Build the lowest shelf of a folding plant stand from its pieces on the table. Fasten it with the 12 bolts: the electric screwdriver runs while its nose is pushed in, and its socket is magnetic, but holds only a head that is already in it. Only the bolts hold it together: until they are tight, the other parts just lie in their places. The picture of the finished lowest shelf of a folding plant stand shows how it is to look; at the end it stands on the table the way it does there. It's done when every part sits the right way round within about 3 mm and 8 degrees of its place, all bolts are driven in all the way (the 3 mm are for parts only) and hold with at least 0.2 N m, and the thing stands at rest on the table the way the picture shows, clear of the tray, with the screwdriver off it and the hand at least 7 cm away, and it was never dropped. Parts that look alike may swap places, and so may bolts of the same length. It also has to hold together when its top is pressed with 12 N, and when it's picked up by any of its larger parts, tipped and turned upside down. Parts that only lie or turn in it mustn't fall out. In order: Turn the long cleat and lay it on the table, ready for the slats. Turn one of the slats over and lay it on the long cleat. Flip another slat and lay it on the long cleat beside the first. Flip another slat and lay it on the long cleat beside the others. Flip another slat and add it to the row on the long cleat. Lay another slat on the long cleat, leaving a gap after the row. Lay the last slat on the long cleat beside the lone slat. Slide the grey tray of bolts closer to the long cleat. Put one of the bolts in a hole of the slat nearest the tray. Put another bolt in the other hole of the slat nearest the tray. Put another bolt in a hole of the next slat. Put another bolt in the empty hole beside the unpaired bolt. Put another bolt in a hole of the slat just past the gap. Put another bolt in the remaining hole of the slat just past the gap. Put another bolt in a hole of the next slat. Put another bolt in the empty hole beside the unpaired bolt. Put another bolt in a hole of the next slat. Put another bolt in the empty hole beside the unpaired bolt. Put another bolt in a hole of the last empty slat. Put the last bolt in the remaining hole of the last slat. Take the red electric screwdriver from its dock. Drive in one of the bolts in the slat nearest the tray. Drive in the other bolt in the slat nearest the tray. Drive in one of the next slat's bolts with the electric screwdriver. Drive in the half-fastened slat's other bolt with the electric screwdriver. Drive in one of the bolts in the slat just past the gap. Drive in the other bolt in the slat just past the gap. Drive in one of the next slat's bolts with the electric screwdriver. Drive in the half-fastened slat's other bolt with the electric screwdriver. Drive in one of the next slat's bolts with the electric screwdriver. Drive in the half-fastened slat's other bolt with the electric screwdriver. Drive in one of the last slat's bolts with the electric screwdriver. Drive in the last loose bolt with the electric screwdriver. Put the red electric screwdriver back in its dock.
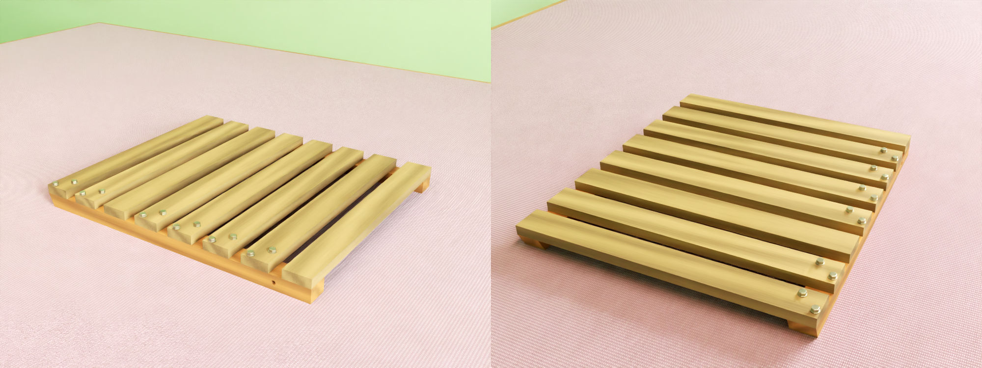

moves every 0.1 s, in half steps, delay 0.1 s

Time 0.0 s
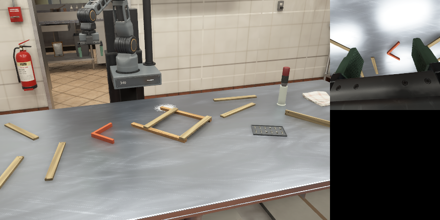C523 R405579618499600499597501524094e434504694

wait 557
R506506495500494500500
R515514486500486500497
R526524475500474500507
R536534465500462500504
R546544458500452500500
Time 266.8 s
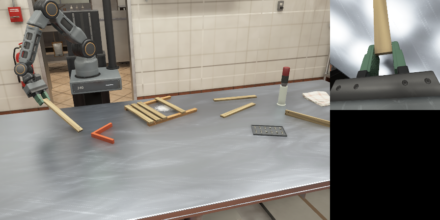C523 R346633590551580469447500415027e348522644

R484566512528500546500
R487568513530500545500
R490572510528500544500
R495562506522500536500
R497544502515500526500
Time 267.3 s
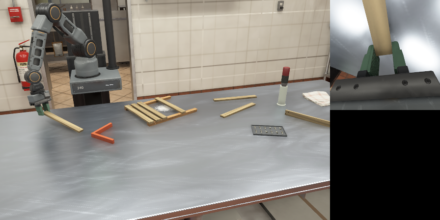C523 R341650593513599492447500415027e353527634

R496526501509500515500
hold
hold
hold
hold
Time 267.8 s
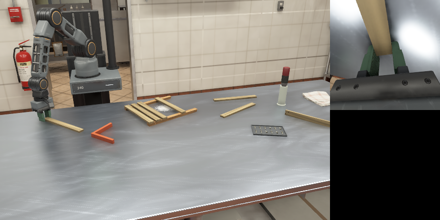C523 R340657593500600499447499415027e355531629

hold
R500500500500500500519
hold
hold
hold
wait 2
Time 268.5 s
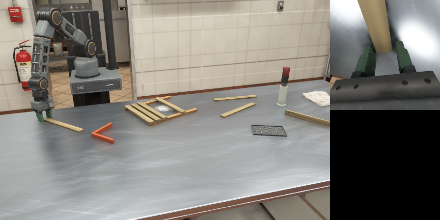C523 R341657593501600499447499415045e355531629

hold
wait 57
R500488500
R502474499500500500505
R514458489
R531450478
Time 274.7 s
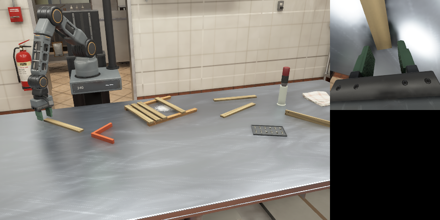C523 R341654593500600499447499415046e356529631

R552454465
R569464455500500500503
R579478449
R582488450500500500504
R584496448
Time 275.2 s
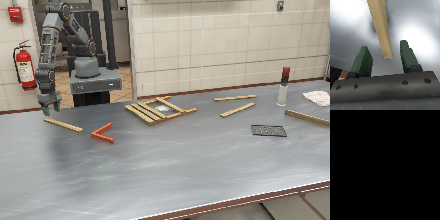C523 R358643582500600499447499415057e366525632

R585500447
R585508450
R582512452
R574514456
R565514460499500498505
